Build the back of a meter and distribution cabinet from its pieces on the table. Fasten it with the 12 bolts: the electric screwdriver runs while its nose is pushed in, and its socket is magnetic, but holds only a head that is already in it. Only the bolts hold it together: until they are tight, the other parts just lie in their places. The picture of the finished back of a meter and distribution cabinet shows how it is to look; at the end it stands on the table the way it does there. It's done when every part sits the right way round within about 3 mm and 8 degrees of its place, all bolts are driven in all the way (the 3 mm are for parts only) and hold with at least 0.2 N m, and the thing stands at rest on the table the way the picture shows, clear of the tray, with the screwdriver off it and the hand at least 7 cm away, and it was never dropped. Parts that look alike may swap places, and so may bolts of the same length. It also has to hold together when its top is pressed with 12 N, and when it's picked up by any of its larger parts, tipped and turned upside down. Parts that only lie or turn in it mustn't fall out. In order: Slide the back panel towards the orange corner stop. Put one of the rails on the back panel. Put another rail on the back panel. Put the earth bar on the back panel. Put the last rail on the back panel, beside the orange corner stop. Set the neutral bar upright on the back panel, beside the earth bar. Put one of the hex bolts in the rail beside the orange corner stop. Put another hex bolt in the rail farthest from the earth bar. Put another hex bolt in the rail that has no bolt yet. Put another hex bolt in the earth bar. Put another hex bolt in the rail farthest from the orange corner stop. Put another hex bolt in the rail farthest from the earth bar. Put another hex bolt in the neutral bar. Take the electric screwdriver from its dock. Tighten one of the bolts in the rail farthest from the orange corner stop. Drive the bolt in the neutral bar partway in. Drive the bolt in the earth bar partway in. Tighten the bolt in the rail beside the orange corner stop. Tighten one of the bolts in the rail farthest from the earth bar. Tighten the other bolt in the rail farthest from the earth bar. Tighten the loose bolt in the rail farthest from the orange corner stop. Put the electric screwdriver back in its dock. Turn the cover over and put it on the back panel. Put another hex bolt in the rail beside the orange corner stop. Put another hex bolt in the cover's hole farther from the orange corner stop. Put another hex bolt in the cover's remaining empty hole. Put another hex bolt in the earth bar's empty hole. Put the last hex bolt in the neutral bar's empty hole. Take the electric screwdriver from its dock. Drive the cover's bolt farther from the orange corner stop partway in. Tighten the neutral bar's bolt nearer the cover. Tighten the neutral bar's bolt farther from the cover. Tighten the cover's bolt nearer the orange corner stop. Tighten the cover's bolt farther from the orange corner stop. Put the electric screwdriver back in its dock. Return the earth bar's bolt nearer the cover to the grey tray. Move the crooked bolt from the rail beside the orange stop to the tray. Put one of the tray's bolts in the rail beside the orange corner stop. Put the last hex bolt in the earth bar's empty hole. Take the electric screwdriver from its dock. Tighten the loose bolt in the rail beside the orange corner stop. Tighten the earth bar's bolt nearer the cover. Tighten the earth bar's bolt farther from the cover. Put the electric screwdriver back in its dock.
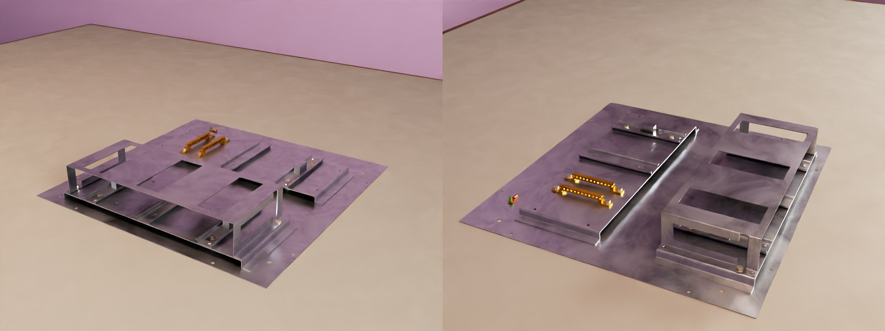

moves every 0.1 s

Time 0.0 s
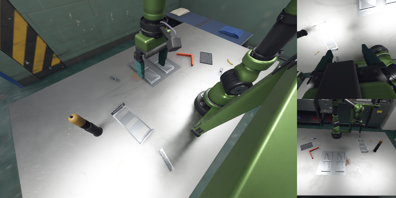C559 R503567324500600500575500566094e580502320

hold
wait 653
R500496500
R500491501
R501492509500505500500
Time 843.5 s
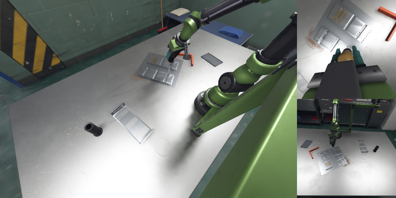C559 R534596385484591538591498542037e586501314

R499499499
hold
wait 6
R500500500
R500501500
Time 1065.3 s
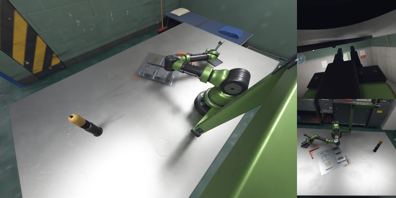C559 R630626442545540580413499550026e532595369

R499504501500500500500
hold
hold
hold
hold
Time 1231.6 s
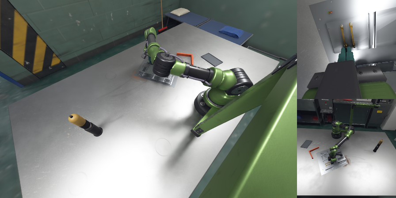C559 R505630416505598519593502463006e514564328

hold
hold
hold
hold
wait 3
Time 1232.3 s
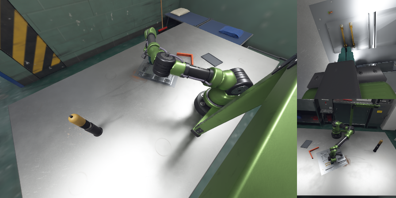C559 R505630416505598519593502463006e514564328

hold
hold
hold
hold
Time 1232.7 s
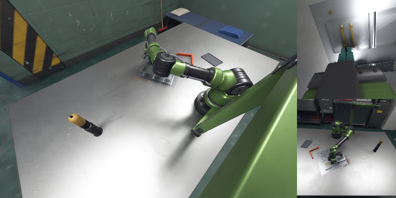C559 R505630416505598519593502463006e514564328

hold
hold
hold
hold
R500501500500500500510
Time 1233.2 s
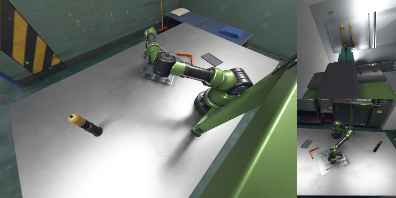C559 R505630416505598519593502463006e514564328

hold
hold
hold
hold
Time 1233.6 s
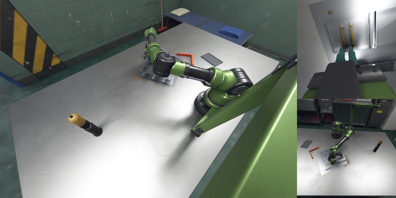C559 R505630415505598519593502462016e514564328

R500499500
R500497500
R500496500
R500495500500500500510
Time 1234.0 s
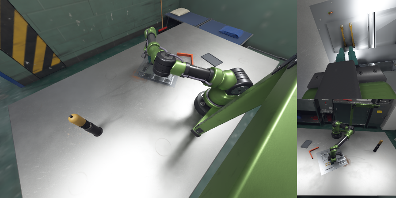C559 R505629415505598519593502462016e514563328

R500495500
R500495500
hold
hold
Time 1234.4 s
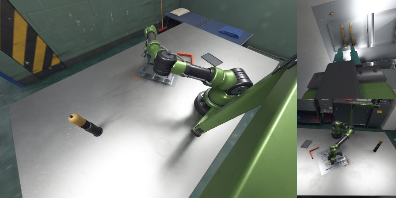C559 R505627415505598519593502462026e514562328

R500500500
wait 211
R500496500
R499490498500499500534
R496484491499495500500e501491491
R492480480498491500500
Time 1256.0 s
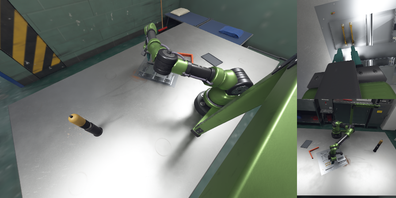C559 R505623414505598519594502466036e515560326

R487477469497486501500
R482475461497481501500
R479476456497479500500e510475468
R479478455497478499500
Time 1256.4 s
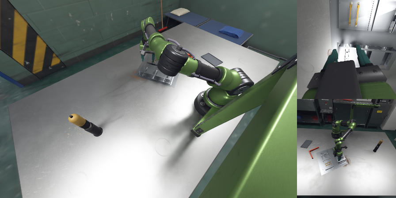C559 R497612397499599515600502492060e518549314

R483483461497482499500e522461482
R486488470498486499500e530449498
R487489475499488500500e531454505
R488489476499488500500e528465506
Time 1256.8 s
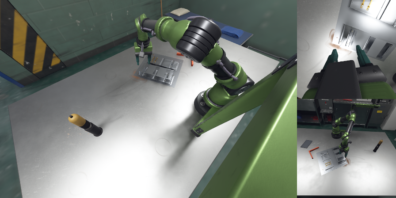C559 R491606383496599512599502516060e530530310

R486488469499485500500e529468506
R481485459499480500500e531469506
R478483453500478500500e528475504
R477483453501478500500e522483503
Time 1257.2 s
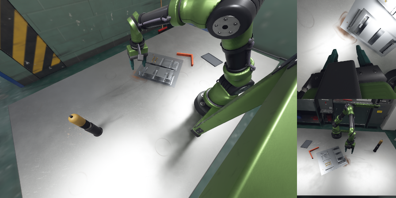C559 R484601368494599510592502539060e543517312

R477484453501477500500e517487504
R477485451501477501500e513491504
R477486450501477501500e510493504
R477487450501477502500e506496504
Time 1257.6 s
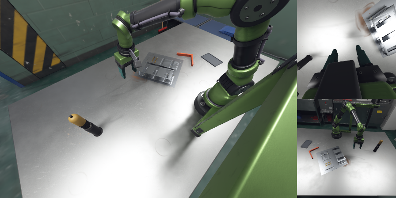C559 R472593344489599510569501572060e549513313

R477488451502477503500e503498504
R478489451502476504500e501499504
R478489451502476504500e498501504
R477490450502476505500e495503504
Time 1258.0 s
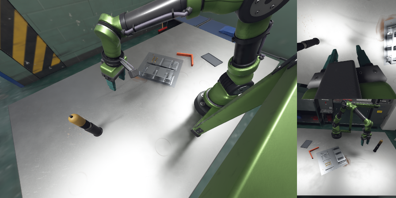C559 R462587322480598508539501592060e549513315

R476491449502476506500e492505503
R475491449501476507500
R476493449500476508500e488508497
R477495448500476509500
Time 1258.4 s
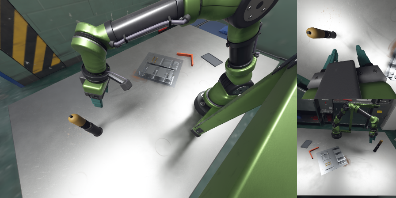C559 R452584299469595500502501600060e545516315

R478500455500479508500
R480505464499483506500
R483507477499490504500
R487509490500496502500
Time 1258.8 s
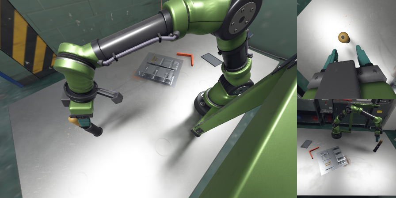C559 R443585283461592491477500597060e538521312

R493507497500499501500
hold
hold
hold
hold
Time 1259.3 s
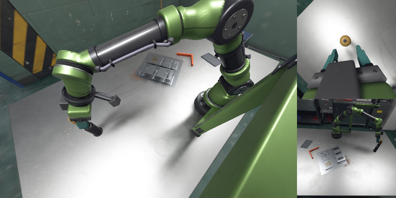C559 R441587283461591491476500597060e537522312

hold
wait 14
R497502499
R494506499
R490511498
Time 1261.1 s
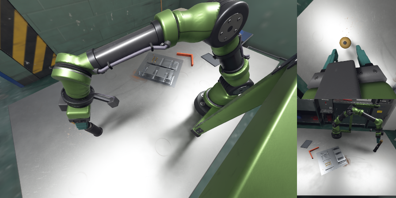C559 R439588282461592491477500597060e536524311

R484516496
R483519496
R485518498
R489514499
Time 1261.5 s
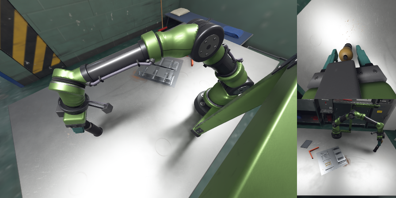C559 R432596281461592491476500597060e529531309

R493511499
R497507499
R499503500
R500501500
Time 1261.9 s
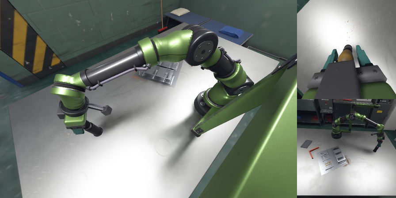C559 R431599281461591491476500597060e527534309

hold
hold
R500500500500500500460
R500500500500500500460
R500500500500500500460
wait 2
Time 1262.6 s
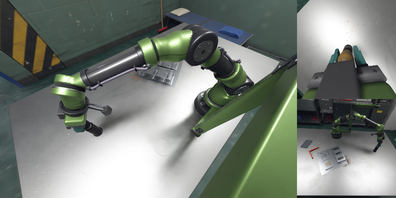C559 R431599281461591491476500597038e527534309

R500500500500500500460
R500500500500500500490
R500500500500500500490
R500500500500500500490
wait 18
R500496500
R500490500
R500479500e502497504
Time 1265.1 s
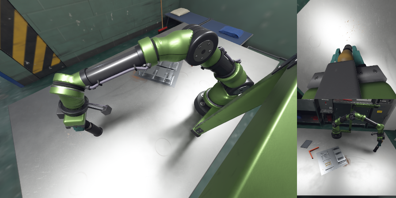C559 R431597281461592491476500597038e527534309

R500468500
R499460501
R498457500
R500459504500498500500
